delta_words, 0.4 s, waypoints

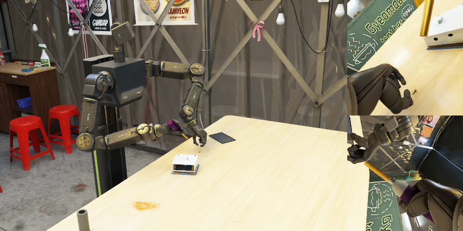R 24 650 1712, 84 33 -43, 53 -67 52, 0, tips 11 40 100, 17 40 104, 3 37 101, -10 38 102, -23 40 91. L 105 800 1877, 0 100 0, -74 0 67, 6, tips 14 -26 90, 15 -52 92, 5 -37 62, -9 -34 56, -18 -33 50. Base. Camera 837, -1 31 95, 100 5 0

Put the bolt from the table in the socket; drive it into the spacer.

R right 0 tipaway 0 open 1t506528482i498478487m501497498r500500500l500500500 L down 8 cw 1 open 1t501501500i500500500m500500500r500500500l500500500 B500500500
